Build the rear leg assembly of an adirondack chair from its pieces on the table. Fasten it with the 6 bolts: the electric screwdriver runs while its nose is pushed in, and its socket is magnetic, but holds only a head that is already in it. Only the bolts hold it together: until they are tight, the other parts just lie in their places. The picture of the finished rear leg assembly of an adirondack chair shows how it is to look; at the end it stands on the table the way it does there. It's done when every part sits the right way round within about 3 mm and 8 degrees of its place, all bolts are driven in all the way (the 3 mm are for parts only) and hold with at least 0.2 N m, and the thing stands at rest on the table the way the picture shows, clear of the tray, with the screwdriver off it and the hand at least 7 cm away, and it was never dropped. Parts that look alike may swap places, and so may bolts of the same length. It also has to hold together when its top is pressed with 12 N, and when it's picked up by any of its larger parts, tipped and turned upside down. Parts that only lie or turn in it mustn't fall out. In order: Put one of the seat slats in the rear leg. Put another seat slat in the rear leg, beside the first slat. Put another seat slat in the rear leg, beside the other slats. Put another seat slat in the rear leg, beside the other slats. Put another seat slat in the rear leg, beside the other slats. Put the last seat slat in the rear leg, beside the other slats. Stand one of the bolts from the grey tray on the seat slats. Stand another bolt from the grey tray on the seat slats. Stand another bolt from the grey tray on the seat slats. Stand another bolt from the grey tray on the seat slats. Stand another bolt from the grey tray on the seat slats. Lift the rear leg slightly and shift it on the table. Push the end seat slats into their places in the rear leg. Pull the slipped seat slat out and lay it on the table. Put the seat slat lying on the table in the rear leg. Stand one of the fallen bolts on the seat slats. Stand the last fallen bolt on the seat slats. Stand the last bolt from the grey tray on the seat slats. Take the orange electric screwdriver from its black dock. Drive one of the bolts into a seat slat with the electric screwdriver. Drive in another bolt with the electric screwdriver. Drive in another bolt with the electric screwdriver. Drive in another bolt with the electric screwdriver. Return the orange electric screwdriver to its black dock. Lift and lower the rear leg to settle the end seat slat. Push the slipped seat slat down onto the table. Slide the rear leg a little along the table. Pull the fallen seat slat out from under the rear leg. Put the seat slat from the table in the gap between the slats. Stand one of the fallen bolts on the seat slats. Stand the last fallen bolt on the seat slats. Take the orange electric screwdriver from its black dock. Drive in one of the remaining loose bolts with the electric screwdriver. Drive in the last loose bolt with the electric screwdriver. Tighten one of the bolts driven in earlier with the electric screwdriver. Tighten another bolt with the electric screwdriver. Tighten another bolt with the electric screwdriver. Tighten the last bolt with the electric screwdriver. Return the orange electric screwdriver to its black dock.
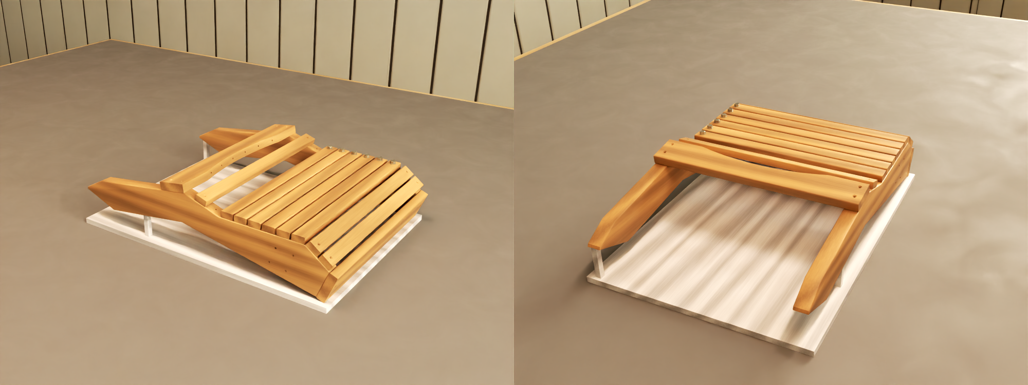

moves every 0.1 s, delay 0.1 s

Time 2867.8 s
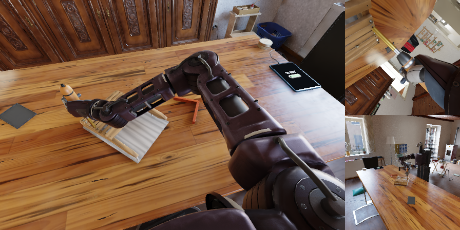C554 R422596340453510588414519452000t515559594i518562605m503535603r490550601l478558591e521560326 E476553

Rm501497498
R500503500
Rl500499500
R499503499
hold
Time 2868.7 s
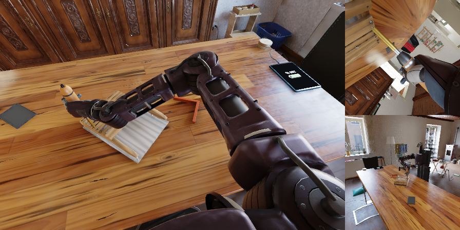C554 R422597340453511588414519452000t515559594i517562605m504535602r490550601l477556591e520561326 E476553

hold
hold
R500502499
hold
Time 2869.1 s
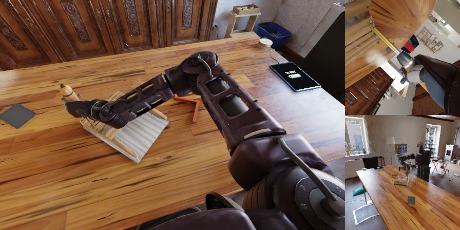C554 R422597340453511588414519452000t515559594i517562605m504535602r490550601l477556591e520561326 E476553

hold
hold
hold
R499502500
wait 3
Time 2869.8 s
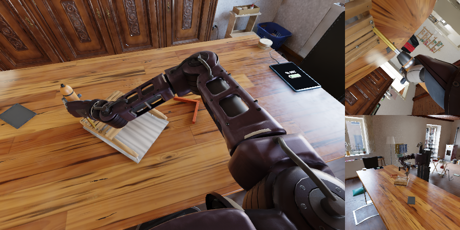C554 R422597340453511588414519452000t515559594i517562605m504535602r490550601l477556591e521561326 E476553

hold
hold
hold
hold
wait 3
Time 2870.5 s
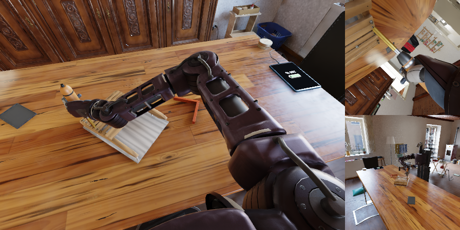C554 R422597340453511588414519452000t515559594i517562605m504535602r490550601l477556591e521561326 E476553

hold
hold
hold
hold
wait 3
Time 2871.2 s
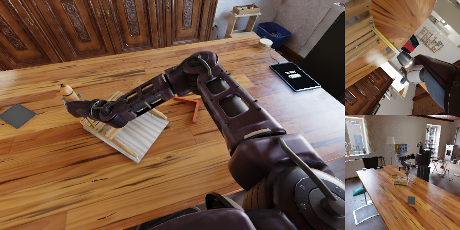C554 R422597340453511588414519452000t515559594i517562605m504535602r490550601l477556591e521561326 E476553

hold
hold
hold
Rl500499500
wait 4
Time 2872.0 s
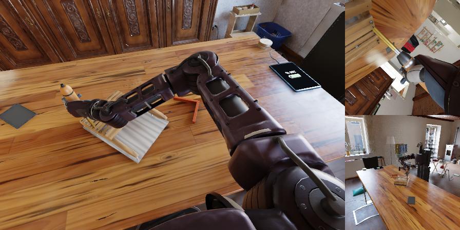C554 R422597340453511588414519452000t515559594i517562605m504535602r490550601l477556591e521561326 E476553

hold
hold
hold
hold
hold
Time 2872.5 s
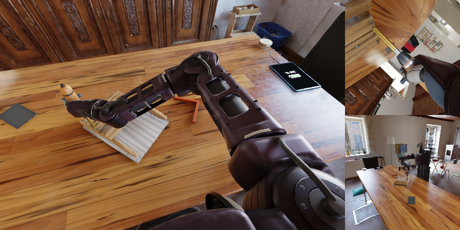C554 R422597340453511588414519452000t515559594i517562605m504535602r490550601l477556591e521561326 E476553

hold
hold
hold
hold
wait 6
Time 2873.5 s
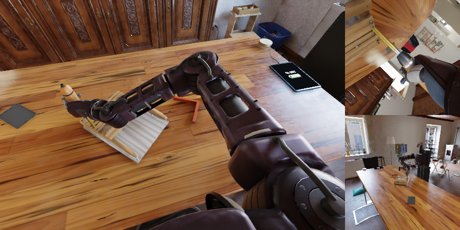C554 R422597340453511588414519452000t515559594i517562605m504535602r490550601l477556591e521561326 E476553

hold
hold
hold
hold
hold
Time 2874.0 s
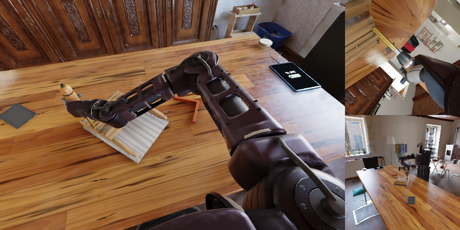C554 R422597340453511588414519452000t515559594i517562605m504535602r490550601l477556591e521561326 E476553

hold
hold
hold
hold
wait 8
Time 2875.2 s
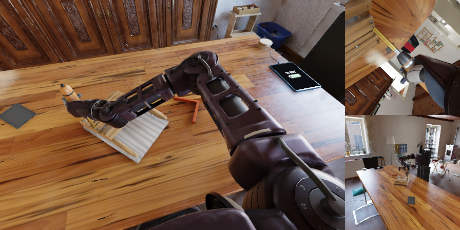C554 R422597340453511588414519452000t515559594i517562605m504535602r490550601l477556591e521561326 E476553

hold
hold
R499503499
hold
